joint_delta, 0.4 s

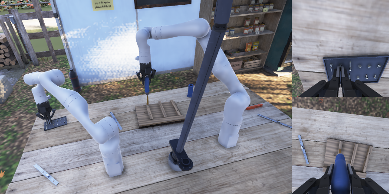R joints 28 41 -27 62 18 81 -46, 488 38 1008, 0 -1 -100, 10 -99 1, 32. L joints -36 72 5 33 3 87 30, 546 741 790, -25 -3 -97, 12 -99 0, 2. Camera -545 268 1596, 81 -17 -56, -24 -97 -5

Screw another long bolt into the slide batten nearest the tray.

R500500500499500500500490 L499488500497500514502498
